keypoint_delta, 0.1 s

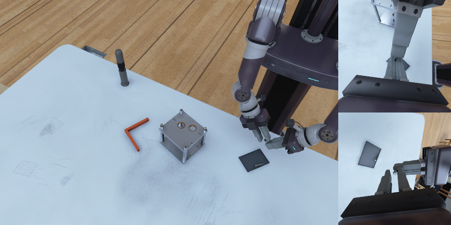R 367 902 520, 50 76 -42, 72 -63 -29, 21. L 393 923 501, -62 76 20, 48 17 86, 4. Base. Camera 1863, 0 81 58, 100 0 0

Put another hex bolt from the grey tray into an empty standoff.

R503504498499500500499500500 L500500500498499497502500505 B500500500
